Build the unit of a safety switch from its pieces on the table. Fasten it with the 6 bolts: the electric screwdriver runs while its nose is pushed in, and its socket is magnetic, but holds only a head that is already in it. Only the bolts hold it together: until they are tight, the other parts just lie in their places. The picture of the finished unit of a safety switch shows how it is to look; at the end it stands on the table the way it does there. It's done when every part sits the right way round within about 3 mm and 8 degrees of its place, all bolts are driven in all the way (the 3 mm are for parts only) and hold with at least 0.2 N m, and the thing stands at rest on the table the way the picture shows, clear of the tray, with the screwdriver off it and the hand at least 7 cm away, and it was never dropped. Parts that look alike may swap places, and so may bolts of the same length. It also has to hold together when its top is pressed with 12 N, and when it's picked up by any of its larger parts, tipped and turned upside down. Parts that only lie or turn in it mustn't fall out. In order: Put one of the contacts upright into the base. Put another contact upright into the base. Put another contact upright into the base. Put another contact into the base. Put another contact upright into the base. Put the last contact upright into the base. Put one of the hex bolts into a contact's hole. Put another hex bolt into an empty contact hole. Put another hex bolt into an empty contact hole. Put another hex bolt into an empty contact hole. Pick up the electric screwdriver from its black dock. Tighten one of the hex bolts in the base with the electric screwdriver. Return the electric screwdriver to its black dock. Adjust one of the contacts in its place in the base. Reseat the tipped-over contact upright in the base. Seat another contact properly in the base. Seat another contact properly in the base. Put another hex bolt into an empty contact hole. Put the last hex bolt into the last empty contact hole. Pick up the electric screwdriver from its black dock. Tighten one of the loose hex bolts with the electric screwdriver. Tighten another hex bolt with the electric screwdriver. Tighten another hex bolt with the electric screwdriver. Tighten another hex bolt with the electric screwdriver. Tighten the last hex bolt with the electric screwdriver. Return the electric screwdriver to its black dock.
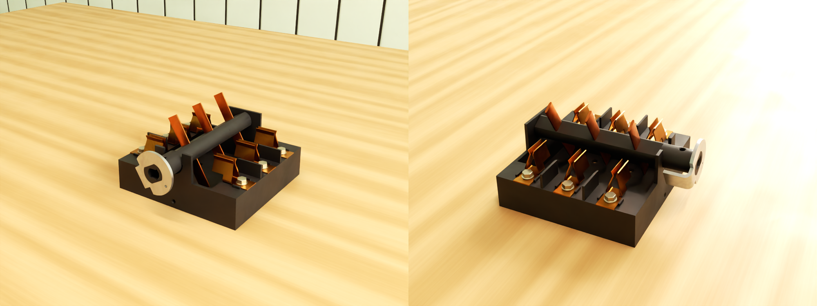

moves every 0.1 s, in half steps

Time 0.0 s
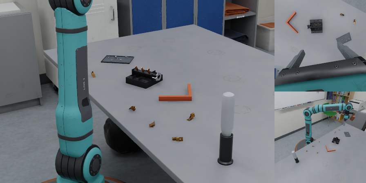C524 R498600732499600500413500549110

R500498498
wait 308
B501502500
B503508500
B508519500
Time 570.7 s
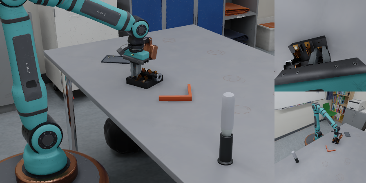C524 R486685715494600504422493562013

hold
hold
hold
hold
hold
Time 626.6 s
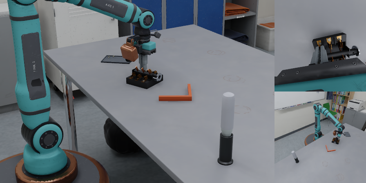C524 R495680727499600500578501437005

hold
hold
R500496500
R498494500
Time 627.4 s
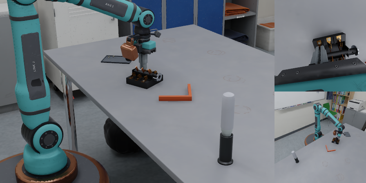C524 R495679727499600500578501437005

R498494500
hold
hold
hold
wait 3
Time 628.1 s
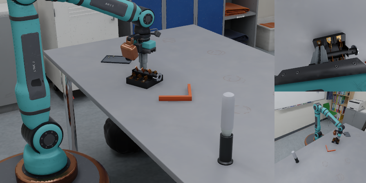C524 R495679728499600500578501437005

hold
hold
hold
hold
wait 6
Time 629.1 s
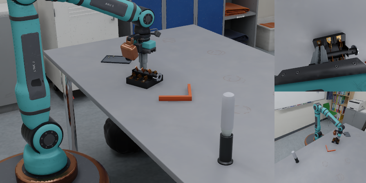C524 R495679728499600500578501437005

hold
hold
hold
hold
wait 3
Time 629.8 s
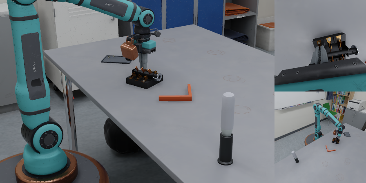C524 R495679728499600500578501437005

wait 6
R498496499
R498498499
hold
R498500499
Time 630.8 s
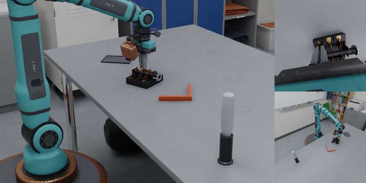C524 R495678728499600500578501437005

hold
R500498498
hold
hold
R498498500
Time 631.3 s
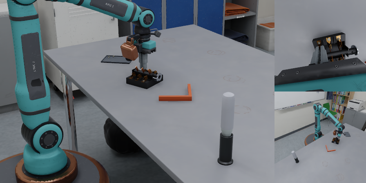C524 R495679727499600500578501437005

hold
R496498501
hold
R498500499
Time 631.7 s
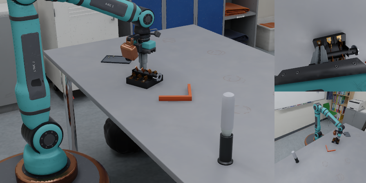C524 R495679728499600500578501437005

R500500498
R500502498
hold
R500500498
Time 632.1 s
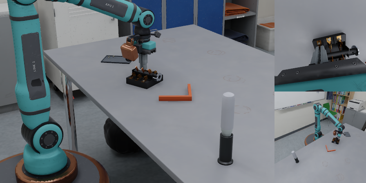C524 R495679727499600500578501437005

R498500500
hold
hold
hold
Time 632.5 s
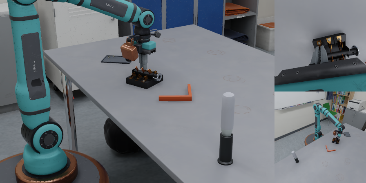C524 R495679728499600500578501437005

hold
hold
R498498499
hold
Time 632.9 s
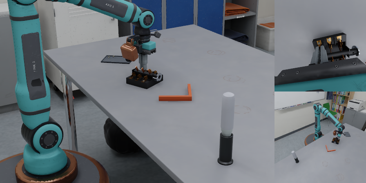C524 R495680728499600500578501437005

hold
hold
hold
hold
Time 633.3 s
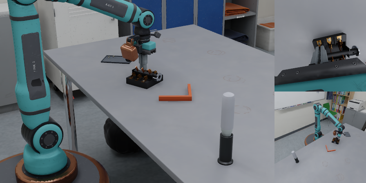C524 R495680728499600500578501437005

R498498500500500500505
hold
hold
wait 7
R498492499
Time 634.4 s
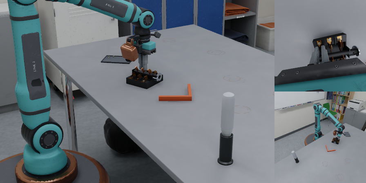C524 R495680728499600500578501437009

R498484499
R497478497
R497478497501498498500
R500484498
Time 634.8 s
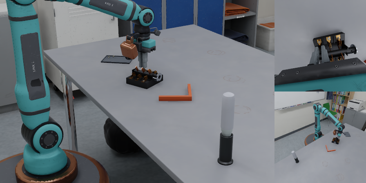C524 R495677727499600501578501438009

hold
R500496500500500500500
hold
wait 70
R500498498
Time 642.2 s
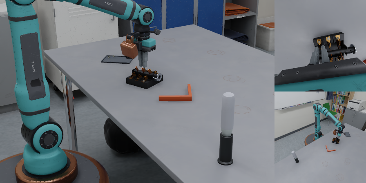C524 R495676727500600501579501438009

R503498495
R508498492500500500505
R517498486
R524496482
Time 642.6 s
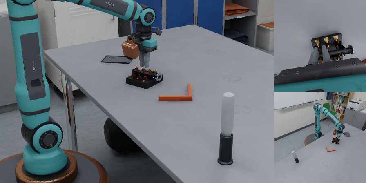C524 R497676726499600501579501438014

R528496479
R526496479
R517498484
R510498489500500500503
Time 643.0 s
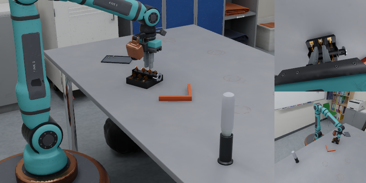C524 R501676723499600501579501438016

hold
R501498498500500500495
hold
hold
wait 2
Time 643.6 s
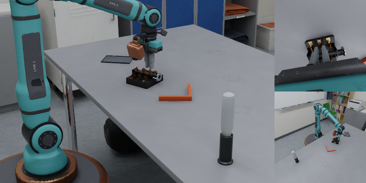C524 R502676723499600501579501438012

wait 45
R498498499
R498502499
R498506499
R498512499
R499516496
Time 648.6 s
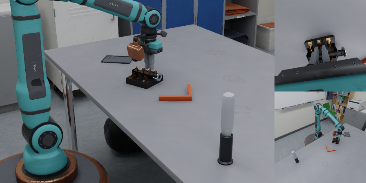C524 R502678722499600501579501438012

R498514499
R498510499
hold
hold
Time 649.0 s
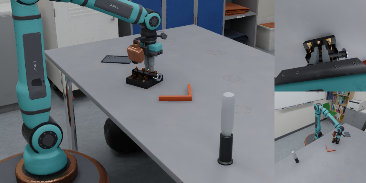C524 R502680722499600501579501438012

hold
R498498500500502500497
hold
R498498500500500500497
hold
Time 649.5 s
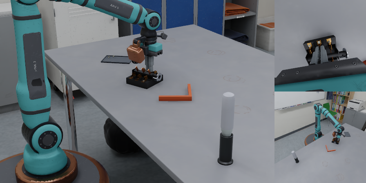C524 R502680722499600501578501438005

R500496498500500498500
hold
hold
R498498499500500500500
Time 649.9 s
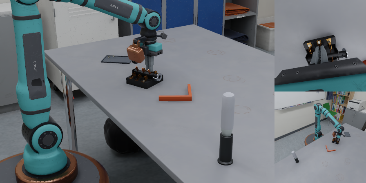C524 R502680722500600501578501438005

hold
hold
hold
hold
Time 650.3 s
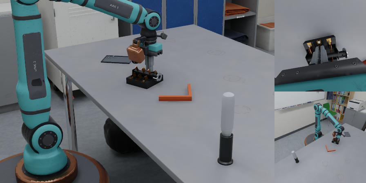C524 R502680722499600501578501438005

hold
R498496500
R498494500
R498492500
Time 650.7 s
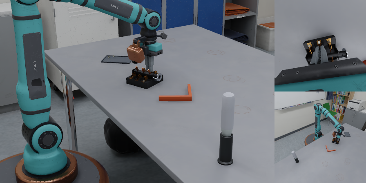C524 R502680722499600501578501438005

R498492499
R498492499
R496492499
hold
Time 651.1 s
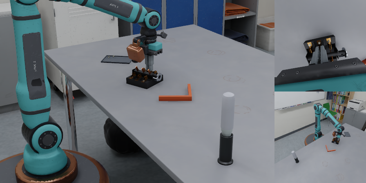C524 R502679722499600501578501438005

hold
hold
hold
hold
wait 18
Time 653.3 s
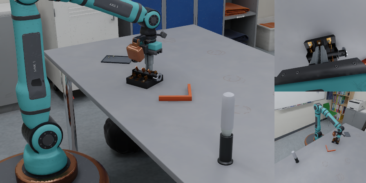C524 R502679722499600501578501438005

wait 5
R498498499
hold
hold
R498498499
hold
hold
R500498498
hold
R500498500
R498498500
R496498501
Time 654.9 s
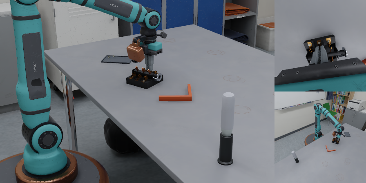C524 R502679722499600501578501438005

hold
R496500499
R498500499
hold
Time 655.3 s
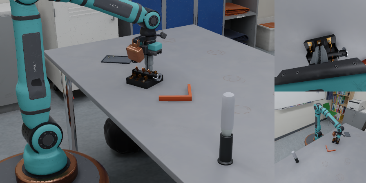C524 R501679722499600501578501438005

R500500498
hold
hold
hold
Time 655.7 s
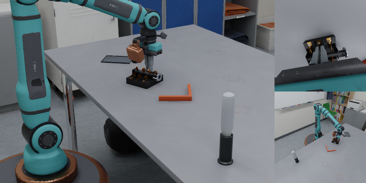C524 R502679722499600501578501438005

hold
hold
R500498498
R500500498
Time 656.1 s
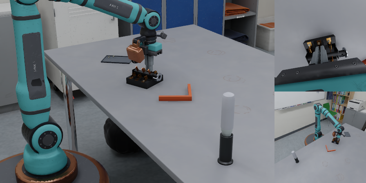C524 R502679722499600501578501438005

hold
R498500500
hold
hold
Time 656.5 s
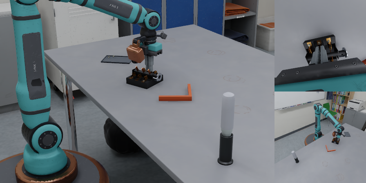C524 R502680722499600501578501438005

hold
hold
hold
R498500499500500500515
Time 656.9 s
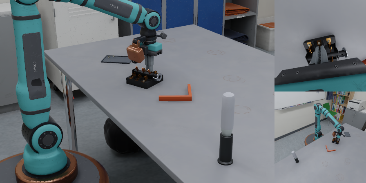C524 R502680722499600501578501438005

R498500499500500500505
R498498499500500500497
R498496500500500500497
hold
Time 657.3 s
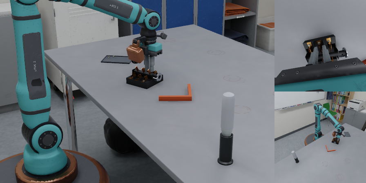C524 R502680722499600500578501438015

R498498500500500500497
hold
hold
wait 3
R498498499500500500503
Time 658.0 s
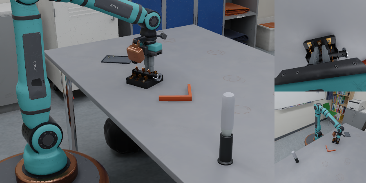C524 R502680722499600500578501438013

hold
R498498499500500500497
hold
hold
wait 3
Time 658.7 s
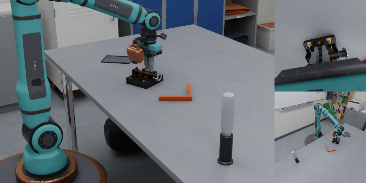C524 R502680722499600500578501438012

R498496500500500500503
hold
R498496500500500500495
R498490500
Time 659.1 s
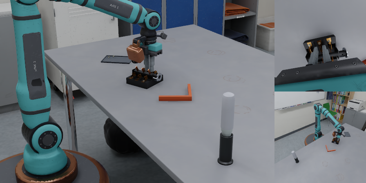C524 R502680722499600500578501438015

R498482500
R498478500
R498480499
R498486499
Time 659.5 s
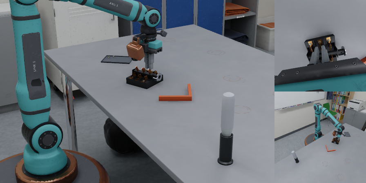C524 R502677722499600500578501438010

hold
hold
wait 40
R498498500500500498505
R498502499
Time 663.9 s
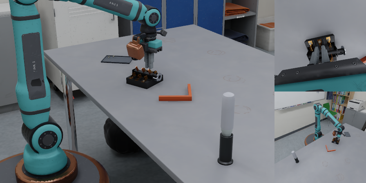C524 R502676722499600500578501438013

R500506498
R499510496
R499514496
R497514497
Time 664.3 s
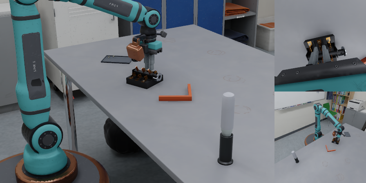C524 R502678722500600500578500438015

R497510497
R498504499502500500503
hold
R498498500500500500497
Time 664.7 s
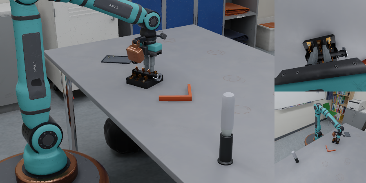C524 R502680721500600501578501438018

hold
R498498499500500500497
R498498499
R498498499500500500497
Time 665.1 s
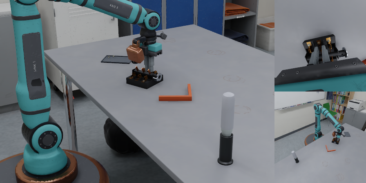C524 R501680722499600500578501438012

hold
R498498500500500500497
hold
hold
